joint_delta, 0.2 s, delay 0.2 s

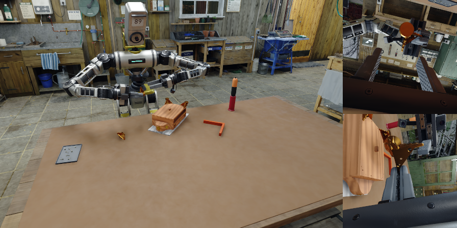R joints 54 47 -60 99 -42 48 -162, 449 -37 965, 0 98 -17, 0 17 98, 3. L joints 66 56 -71 113 -34 39 109, 403 33 1006, 0 -98 -18, 100 0 1, 60. Torso joints 342. Base. Camera 1610 -195 1407, -86 25 -44, 29 96 0

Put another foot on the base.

R499500500501500499502497 L500499500499500500500495 B500500500
